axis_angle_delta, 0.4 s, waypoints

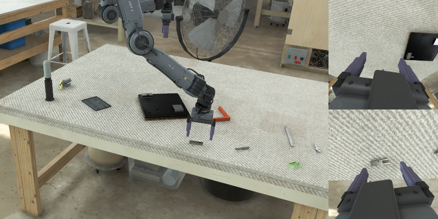R 410 -304 813, -1 0 -100, 96 -27 -1, 94. L 288 398 1079, 0 0 -100, 0 -100 0, 94. Base. Camera 104 -1737 1663, 9 89 -45, 100 -7 6

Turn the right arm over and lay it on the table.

right position: -0.8 0.8 -1.7; rotation: -0.04 -0.40 0.92 1.1; gripper: 7.6
